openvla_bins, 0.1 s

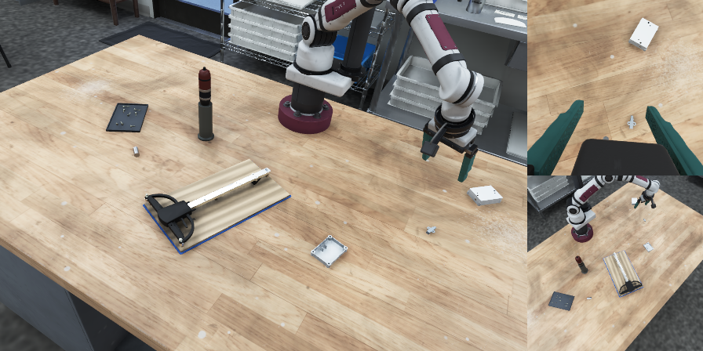R 403 -23 881, 25 54 81, 63 54 -56, 80. Camera 1448, 8 -75 -66

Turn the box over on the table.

132 127 129 136 145 142 255
